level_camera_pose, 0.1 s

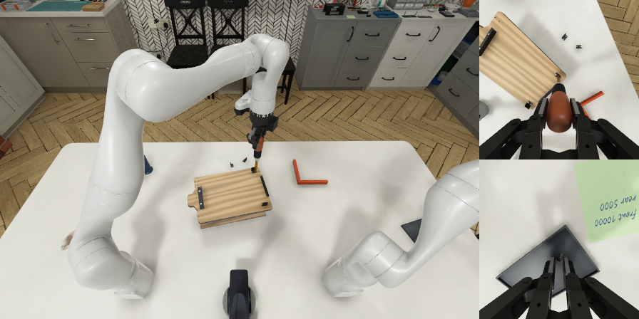R 740 793 326, 0 100 0, 93 0 -36, 12. L 67 555 540, -1 100 0, 55 0 83, 34. Camera 1581, 0 77 63, 100 0 0
R685698332500600500593500464012 L517639385499600500555500583034

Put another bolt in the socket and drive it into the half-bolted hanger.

L517639385500600500555500583000
